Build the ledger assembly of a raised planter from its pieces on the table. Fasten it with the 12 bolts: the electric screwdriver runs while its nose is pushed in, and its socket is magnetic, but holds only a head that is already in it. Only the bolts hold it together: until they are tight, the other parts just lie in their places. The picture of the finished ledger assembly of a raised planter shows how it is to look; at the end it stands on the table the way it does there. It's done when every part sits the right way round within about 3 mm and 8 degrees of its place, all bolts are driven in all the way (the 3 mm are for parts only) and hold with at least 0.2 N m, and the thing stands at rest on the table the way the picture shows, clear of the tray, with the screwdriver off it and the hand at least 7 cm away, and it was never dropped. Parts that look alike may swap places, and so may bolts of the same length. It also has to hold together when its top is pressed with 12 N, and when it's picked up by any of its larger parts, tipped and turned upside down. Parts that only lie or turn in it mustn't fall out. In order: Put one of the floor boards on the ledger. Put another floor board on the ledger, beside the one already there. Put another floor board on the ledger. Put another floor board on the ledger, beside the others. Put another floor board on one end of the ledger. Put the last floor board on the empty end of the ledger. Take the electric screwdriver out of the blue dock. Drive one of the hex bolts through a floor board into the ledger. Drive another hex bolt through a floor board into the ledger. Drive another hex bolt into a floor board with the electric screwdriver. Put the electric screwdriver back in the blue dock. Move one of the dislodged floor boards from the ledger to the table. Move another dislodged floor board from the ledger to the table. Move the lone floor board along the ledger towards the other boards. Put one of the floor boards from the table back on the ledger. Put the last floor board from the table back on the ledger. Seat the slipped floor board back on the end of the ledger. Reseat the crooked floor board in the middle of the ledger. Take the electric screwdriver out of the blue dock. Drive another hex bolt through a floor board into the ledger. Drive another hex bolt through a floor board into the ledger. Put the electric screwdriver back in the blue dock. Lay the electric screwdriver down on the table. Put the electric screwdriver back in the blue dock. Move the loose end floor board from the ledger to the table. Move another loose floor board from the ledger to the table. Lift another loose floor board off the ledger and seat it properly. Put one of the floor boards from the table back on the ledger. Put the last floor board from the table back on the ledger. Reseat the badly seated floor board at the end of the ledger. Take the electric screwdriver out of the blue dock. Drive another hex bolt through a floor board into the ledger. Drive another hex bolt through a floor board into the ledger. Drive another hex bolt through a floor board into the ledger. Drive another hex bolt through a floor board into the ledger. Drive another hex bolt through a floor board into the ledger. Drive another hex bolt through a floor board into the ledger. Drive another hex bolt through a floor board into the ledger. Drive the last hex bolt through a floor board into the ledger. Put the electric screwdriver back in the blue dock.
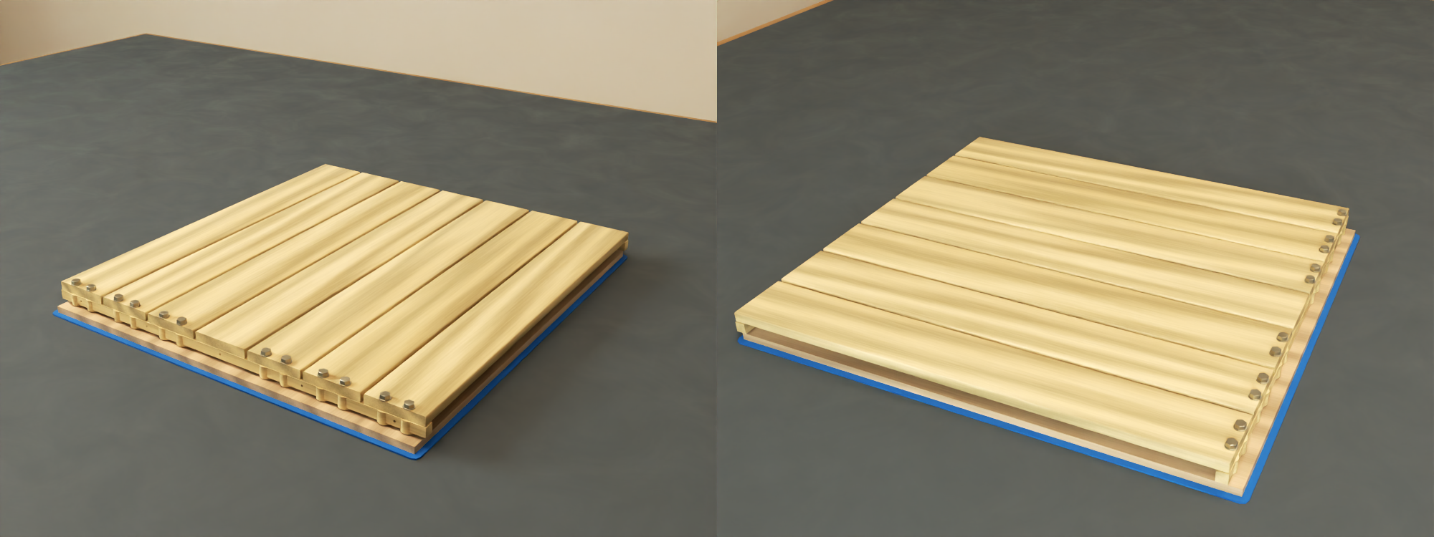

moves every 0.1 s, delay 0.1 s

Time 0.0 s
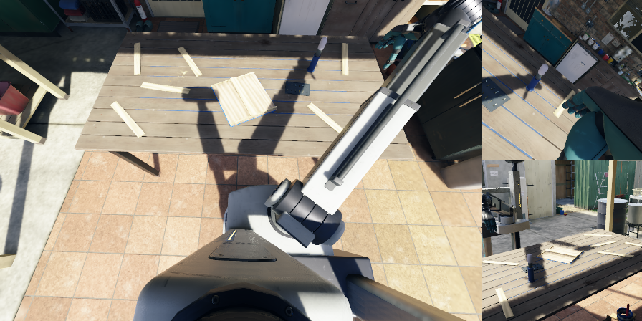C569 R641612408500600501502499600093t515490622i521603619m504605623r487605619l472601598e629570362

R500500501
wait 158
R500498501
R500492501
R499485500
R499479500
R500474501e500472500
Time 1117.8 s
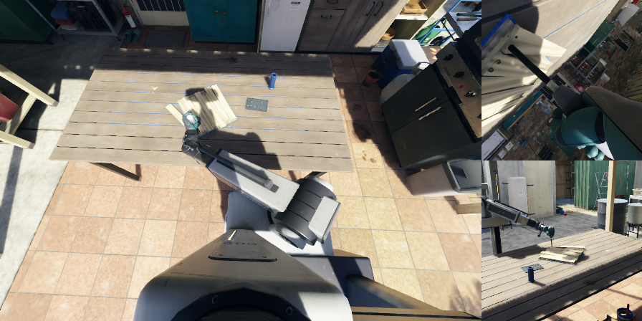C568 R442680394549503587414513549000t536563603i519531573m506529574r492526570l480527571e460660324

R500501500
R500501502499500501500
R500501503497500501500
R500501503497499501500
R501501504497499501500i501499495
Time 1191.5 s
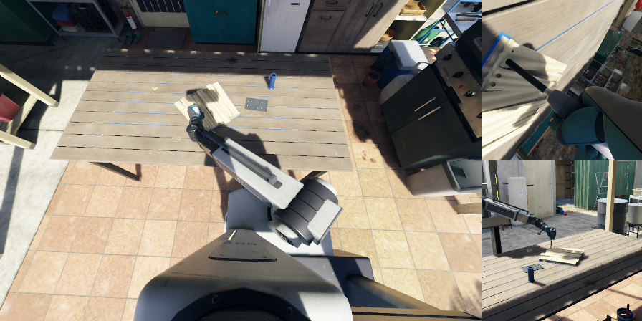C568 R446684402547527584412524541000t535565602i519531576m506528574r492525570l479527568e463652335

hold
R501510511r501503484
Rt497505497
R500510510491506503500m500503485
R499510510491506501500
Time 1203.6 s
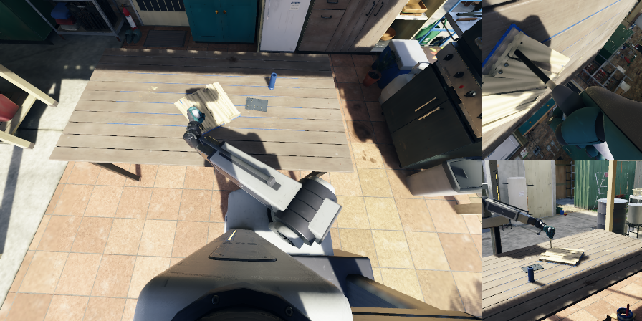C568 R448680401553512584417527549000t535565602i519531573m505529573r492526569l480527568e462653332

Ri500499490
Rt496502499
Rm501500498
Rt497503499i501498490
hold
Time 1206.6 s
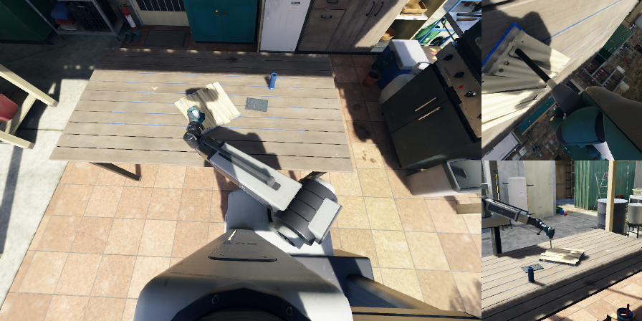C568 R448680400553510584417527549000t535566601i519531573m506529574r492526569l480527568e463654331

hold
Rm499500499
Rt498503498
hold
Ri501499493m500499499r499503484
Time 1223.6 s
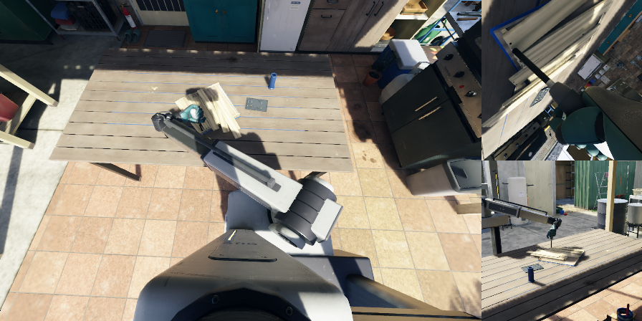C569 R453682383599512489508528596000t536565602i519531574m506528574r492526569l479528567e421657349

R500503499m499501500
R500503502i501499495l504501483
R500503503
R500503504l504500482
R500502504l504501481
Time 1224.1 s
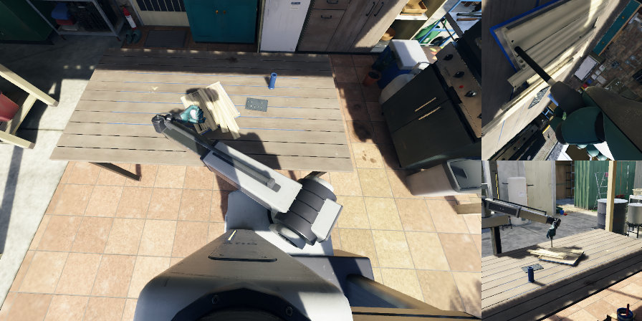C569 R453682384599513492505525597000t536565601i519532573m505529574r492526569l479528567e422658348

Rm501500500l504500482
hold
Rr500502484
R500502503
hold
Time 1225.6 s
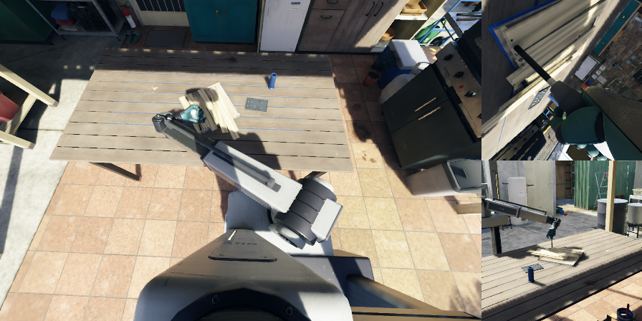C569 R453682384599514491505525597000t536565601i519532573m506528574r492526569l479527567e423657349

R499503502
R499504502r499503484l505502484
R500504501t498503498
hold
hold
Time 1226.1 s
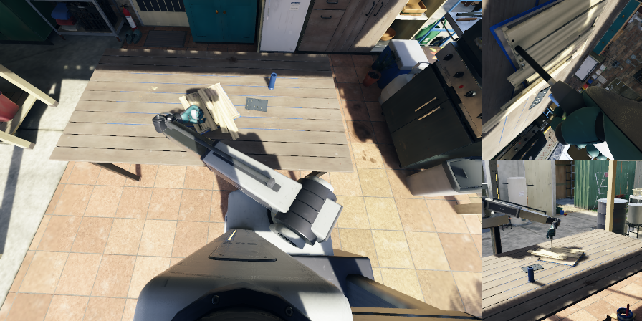C569 R454683384599515491505525597000t536566601i519532573m506528574r491526569l479527567e423657349

hold
hold
Rr500503484
Rt498502499
hold
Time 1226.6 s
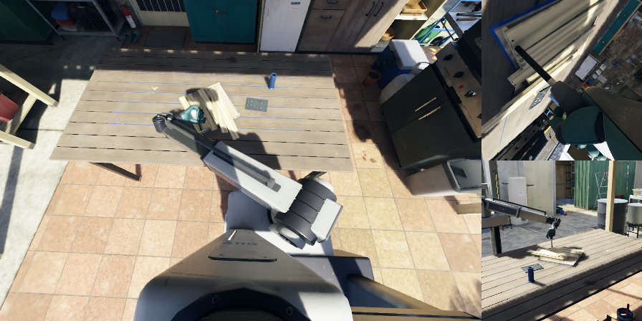C569 R454682384598515491505525597000t536565601i519531573m506528574r492526569l479527567e423658349

hold
hold
Rl505502485
hold
hold
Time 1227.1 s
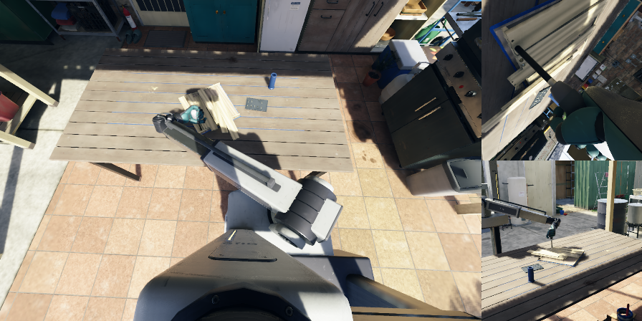C569 R454682384599514491505525597000t536565601i519531573m506528574r492526569l479527568e423658349

hold
Rt498503499
Rl504501485
hold
hold
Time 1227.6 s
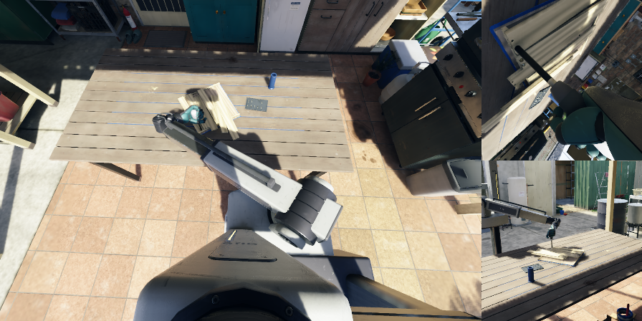C569 R454683384599514491505525597000t536565602i519531573m506528574r492526569l479527568e423658349

hold
Rr500503485
Ri500499496
hold
hold
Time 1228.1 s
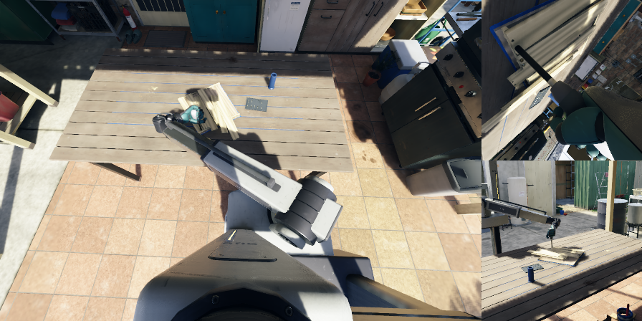C569 R454682384599514491505525597000t536565602i519531573m506528574r492526569l479527568e423658349

hold
hold
hold
hold
hold
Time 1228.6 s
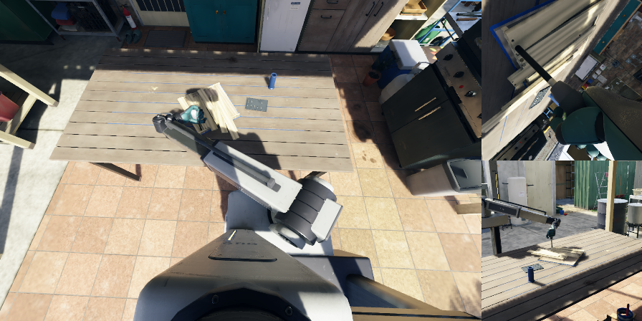C569 R454683384599514491505525597000t536565602i519531573m506528574r492526569l479527568e423658349

Ri501499496
Rt498504498r501503485l504502486
hold
hold
hold
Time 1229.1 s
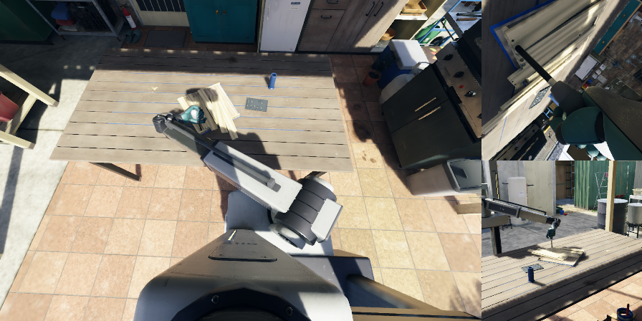C569 R454682384599514491506525597000t536565602i519531573m506528574r492526569l479527568e423658349

Rr500503485
Rl504501485
hold
hold
hold
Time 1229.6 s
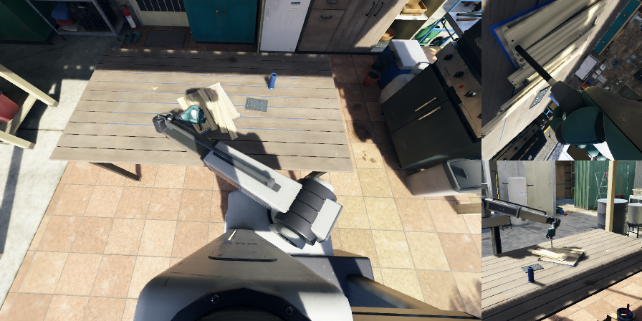C569 R454682384599514491506525597000t536565602i519531573m506528574r492526569l479527568e423658349

hold
hold
hold
hold
hold
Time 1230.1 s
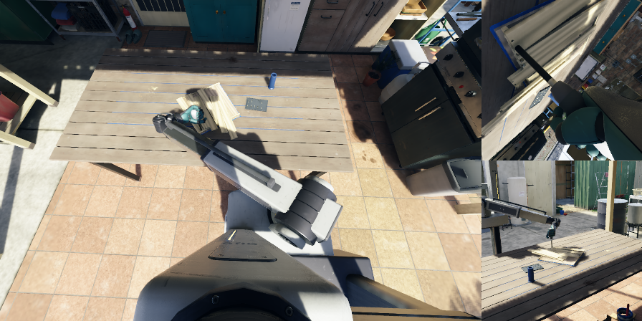C569 R454683384599514491506525597000t536565602i519531573m506528574r492526569l479527568e423658349

hold
hold
hold
Rr499503485
R499503503498499494500
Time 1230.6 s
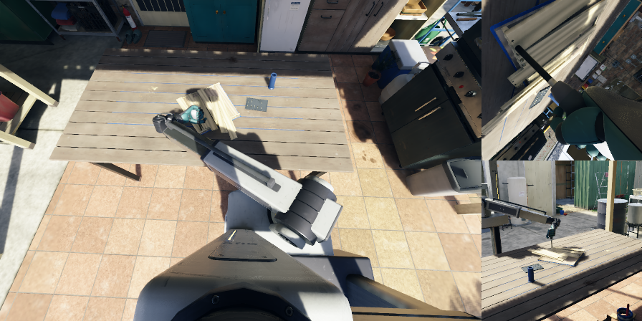C569 R454683384599514491506525597000t536565602i519531573m506528574r492526569l479527568e423658349

R500503504499494495500
R501503505499490495500
R502503505499488495500
R503503505499487496500
R503503505499487496500l504501484
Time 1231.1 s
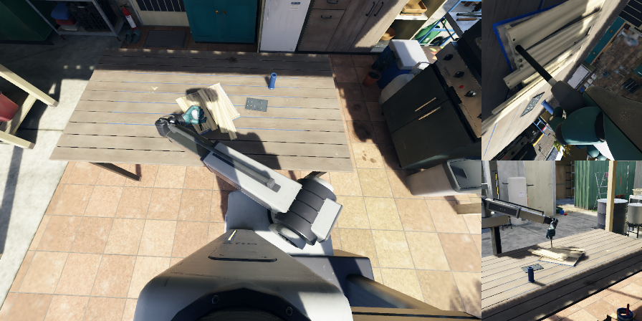C569 R455683386598516511485524596000t536565602i519531573m506528574r491526569l479527568e429657342

R503502504500490495500i501499497
hold
Rr500503486
R503503501499499495500
hold
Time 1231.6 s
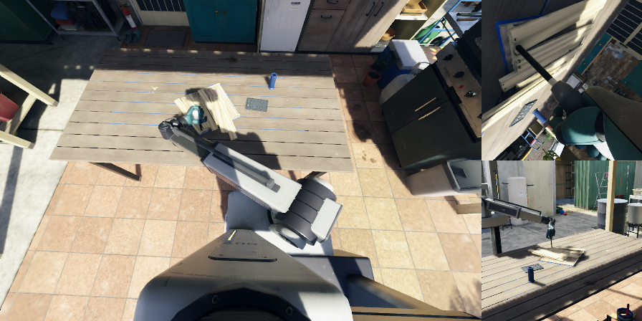C568 R455681391597516518479524595000t536565602i519531574m506528574r492526569l479527568e433655344

R502502500
hold
R502502501500498495500
R502502503500493495500l505501484
R502502505499489495500
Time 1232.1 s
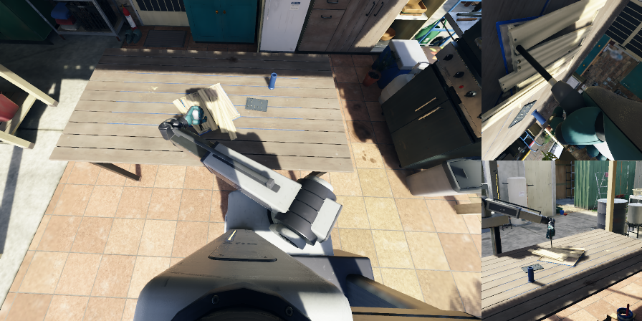C568 R455681392596516522474524594000t536565602i519531574m506528574r492526569l479527568e434655342

R502502505499488495500
R502502505500487495500
R502502506500487496500r500503486
R502502505500489496500
R502501503501493495500
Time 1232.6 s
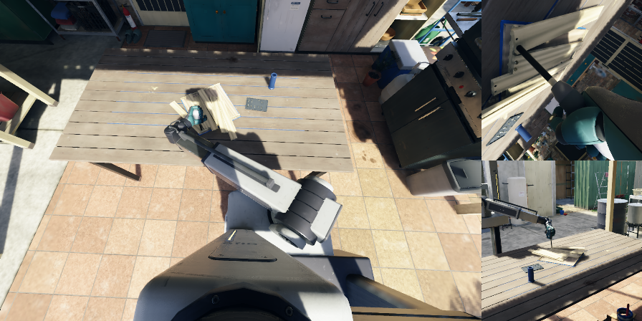C568 R454681395589516543454524586000t536566601i519531574m506528574r492526569l479527568e442654338

Ri500499497
R503502501
hold
hold
hold
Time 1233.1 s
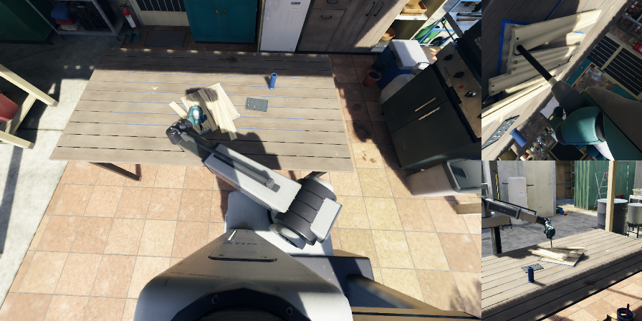C568 R454681395589516544454524585000t536566601i519531573m506528574r492526569l479527568e443654337

R503502502500499496500t498503499
R502502503500494496500
R501501504501490495500l504501485
R501502505501488495500
R501503506501487496500t498503498
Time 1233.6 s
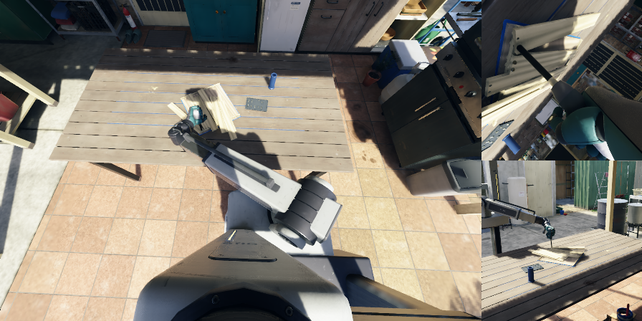C568 R453681397582516556442524578000t537565602i519531574m506528574r492526569l479527568e447654336

R500502506501487496500
R500502506501487495500
hold
R503502503501497496500
hold
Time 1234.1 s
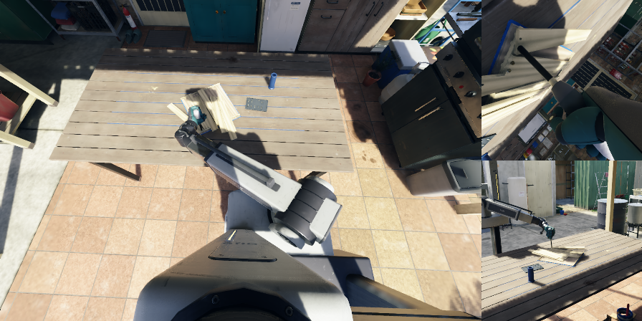C568 R452681399574516566432525569000t536565602i519531574m506528574r492526569l479527568e453654334

R503502502
Rl505502485
hold
R503502502502499496500
R502502503502495496500
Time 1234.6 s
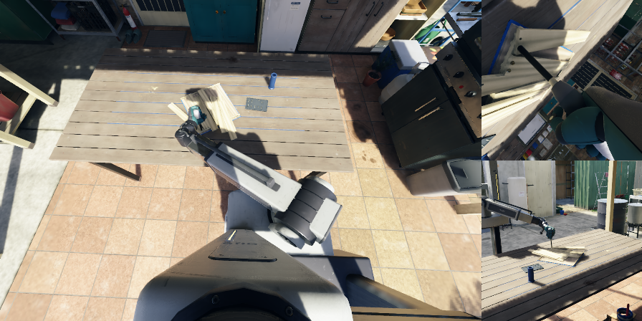C568 R452681399573516566432525569000t536565602i519531574m506528574r492526569l479527568e453654334

R501502503502490496500i501500497
R500502504502488496500
R500502505502487497500
R499502505502487497500
R499503505502487496500
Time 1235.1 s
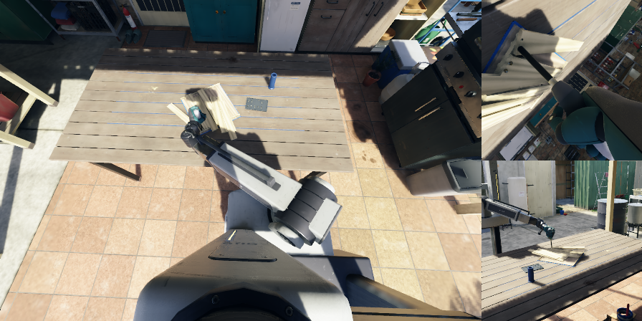C568 R450681401557515581418524553000t536565601i519532574m506528574r492526569l479527568e461654333

R499503504502491496500t498502499i501499497
hold
R503503502502498497500
R503503502
hold
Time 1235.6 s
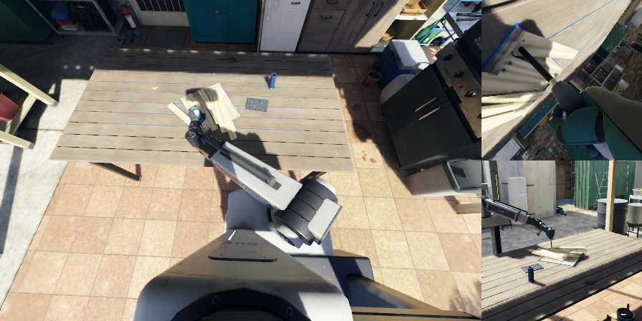C568 R449681402552516584415524547000t537565602i519532574m506528574r492526569l479527568e464654333

Rl504502486
hold
R501502503502497497500
R500502504502492497500
R499502505503488497500i500499496
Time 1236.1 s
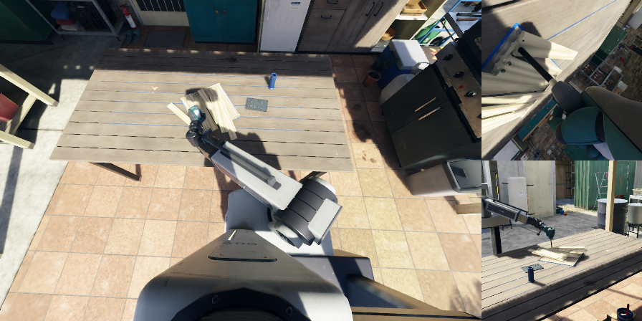C568 R448681402547516587413525543000t537565602i519532574m506528574r492526569l479527568e466653333

R499502505503487497500
R498502505502487497500
R498502505502487497500
R499502504503490498500
R501502503503495498500
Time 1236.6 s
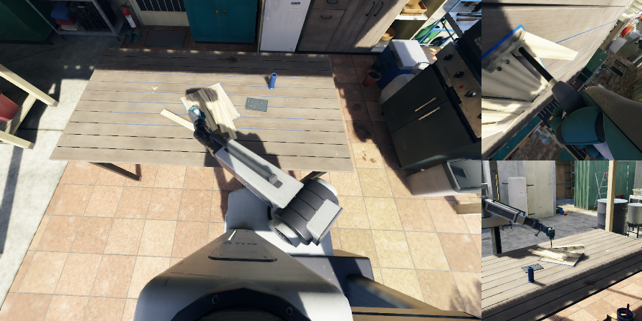C568 R446681404528516595406525524000t536565602i519532573m506528574r492526569l479527568e473653335

hold
Ri501498497l503501486
R502501502t497503499
hold
hold
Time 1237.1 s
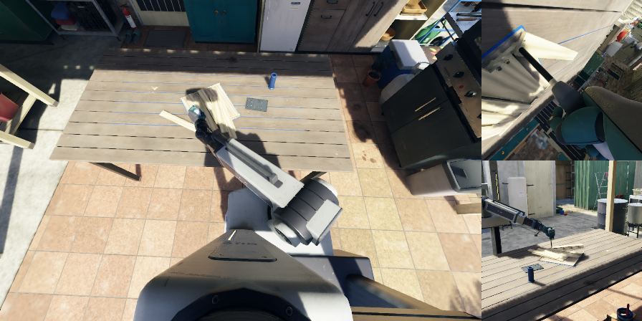C568 R445681404527516595406525523000t536565602i519531574m506528574r492526569l479527568e474653335

hold
Rl504502486
Ri500499496
hold
Rt498503498
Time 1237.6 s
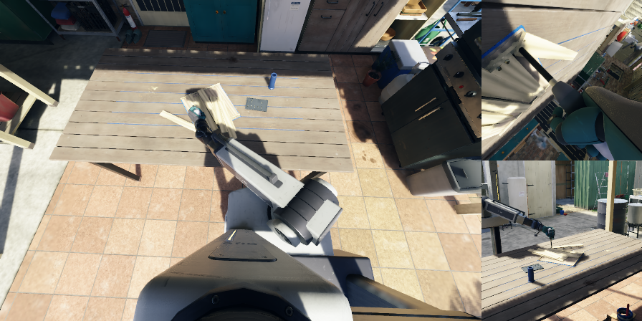C568 R445681404527516595406525523000t536565602i519531574m506528574r492526569l479527567e474653335

hold
hold
Rr499504487l505502486
hold
hold
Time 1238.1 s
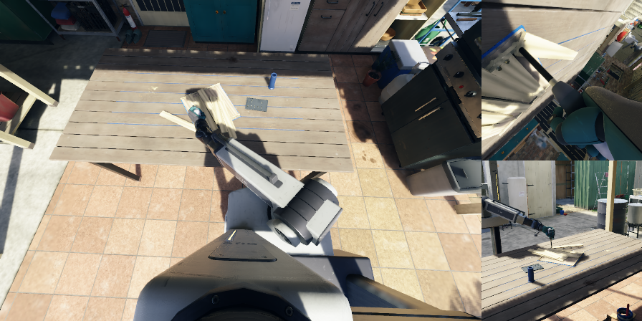C568 R445681404527516595406525523000t536565602i519531574m506528574r491526569l479527568e474653335

hold
Ri501500496
hold
Rr500503486
Rl504501485
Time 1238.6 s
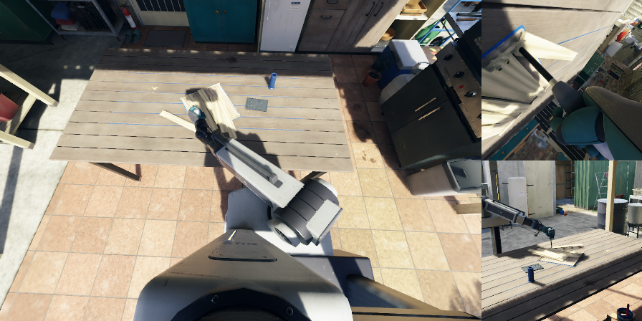C568 R445681404527515595406525523000t536565602i519532573m506528574r491526569l479527568e474653335

hold
hold
hold
hold
hold
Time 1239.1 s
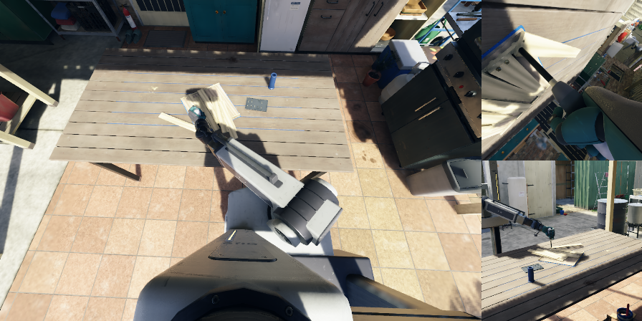C569 R445683400527515595406526523000t536565602i519532573m506528574r491526569l479527568e473655331

Ri501499497
hold
Rr500503485
hold
hold
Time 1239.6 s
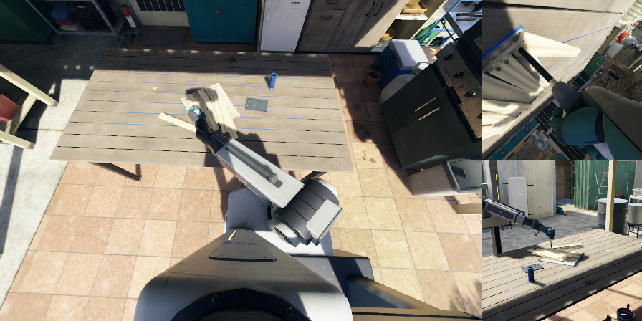C568 R446681404527515595406526522000t536565602i519532574m506528574r492526569l479527568e474653335

hold
hold
hold
hold
Rr500502485
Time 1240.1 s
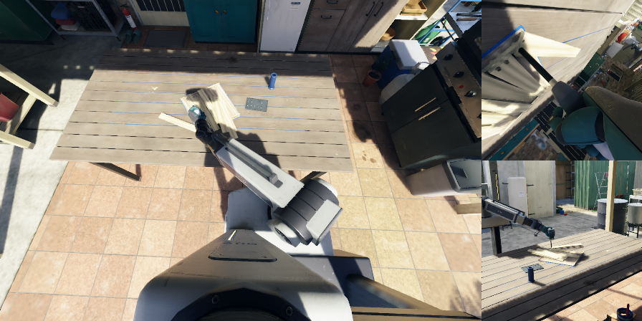C568 R446681404527515595406526522000t536565602i519532574m506528574r492526569l479527568e474653335

hold
hold
hold
hold
hold
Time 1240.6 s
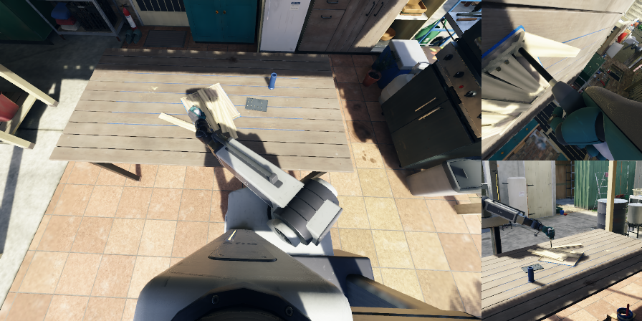C568 R446681404527515595406526522000t536565602i519532574m506528574r492526569l479527568e474653335

hold
Rr500503484
Ri500498496
hold
Rt499504498
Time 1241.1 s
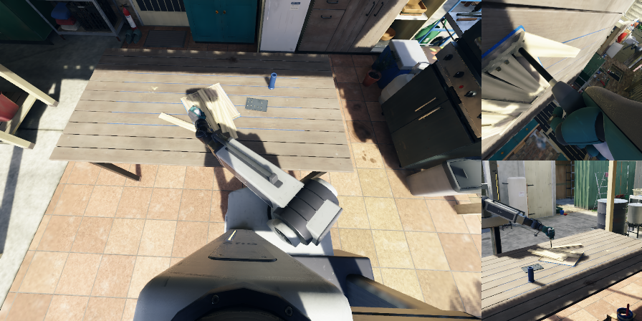C568 R446681404527515595406526522000t536565602i519531573m506528574r492526569l479527567e474653335

hold
hold
hold
Ri501499497
hold
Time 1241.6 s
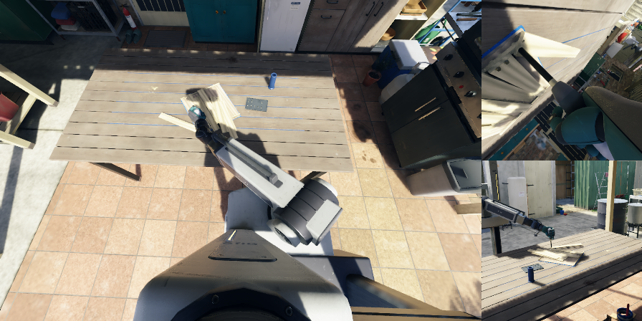C568 R446681404527515595406526522000t537565602i519531573m506528574r492526569l479527567e474653335

hold
hold
Ri501500497
hold
hold
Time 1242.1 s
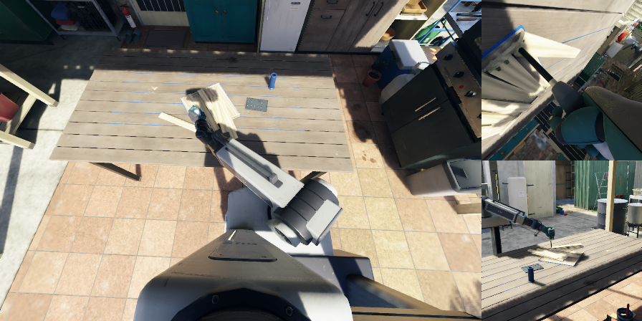C568 R446681404527515595406526522000t537565601i519531574m506528574r492526568l479527567e474653335

hold
Ri500499497
hold
Rt497503499
Rr500502484
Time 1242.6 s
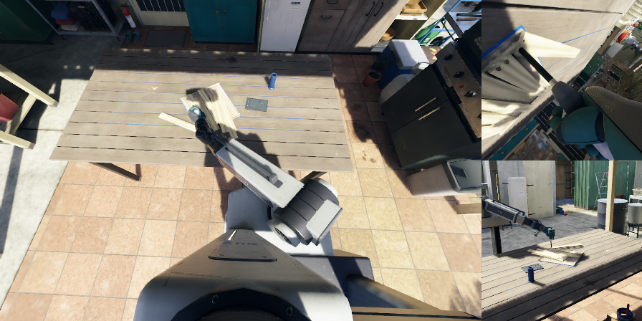C568 R446681404527515595406526522000t537565602i519531573m506528574r492526568l479527567e474653335

hold
hold
hold
Rr500503484
hold
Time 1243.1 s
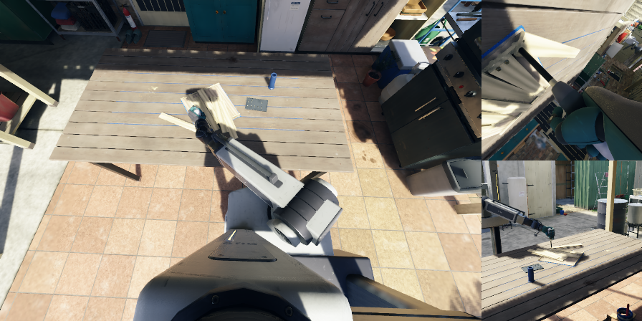C568 R446681404527515595406526522000t537565602i519531573m506528574r492526568l479527567e474653335

hold
hold
hold
hold
hold
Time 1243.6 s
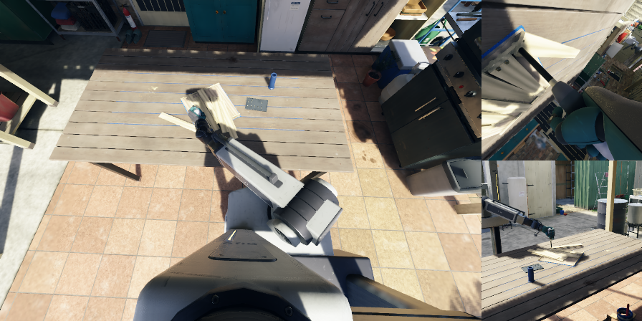C568 R446681404527515595406526522000t537565602i519531573m506528574r492526568l479527567e474653335

hold
hold
hold
hold
hold
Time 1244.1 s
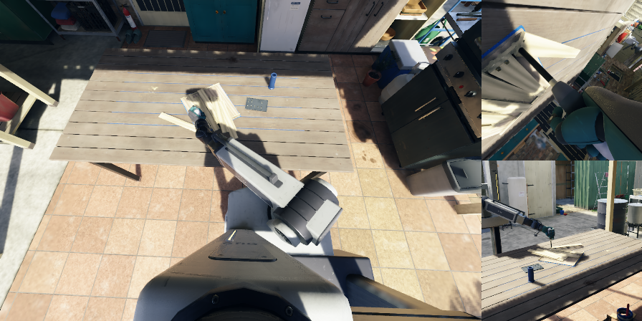C568 R446681404527515595406526522000t537565602i519531573m506528574r492526568l479527567e474653335

Rt497503498l505502485
hold
hold
R502502503r500503485
R503503504502500500500
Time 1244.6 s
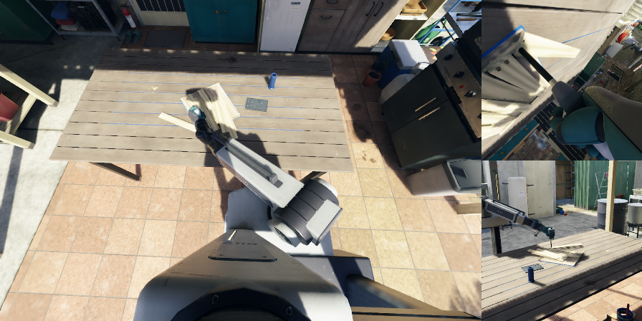C568 R446681404526516595406526522000t536565601i519531573m506528574r492526568l479527568e474653335

R504503504501500501500
R504504504501500501500
hold
hold
Rl504501485
